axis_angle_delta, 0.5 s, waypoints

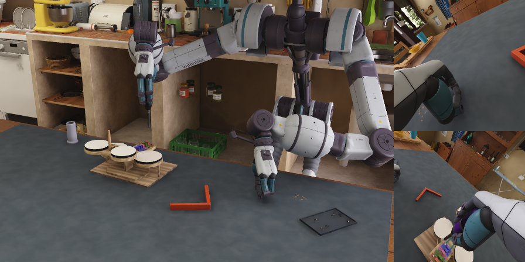R 641 -398 1038, -3 1 -100, 94 34 -2, 25, tips 23 35 153, 33 80 155, 9 81 154. L 686 69 768, 4 -1 -100, -78 -63 -3, 0, tips 24 -50 133, 28 -66 135, 9 -55 84. Base. Camera 2017 472 1547, -84 -41 -37, -44 90 0

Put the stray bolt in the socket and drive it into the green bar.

right position: 0.0 0.0 0.2; gripper: 1.0; thumb: 0.1 2.3 -0.7; index: -0.2 -1.1 -0.3; middle: -0.1 -1.2 -0.5
left position: 0.1 -0.2 0.2; rotation: 0.48 0.24 -0.84 2.0; gripper: 0.1; thumb: 0.0 -0.1 0.0; index: 0.0 0.0 -0.1; middle: 0.0 0.0 0.0
base: 0.0 0.0 0.0
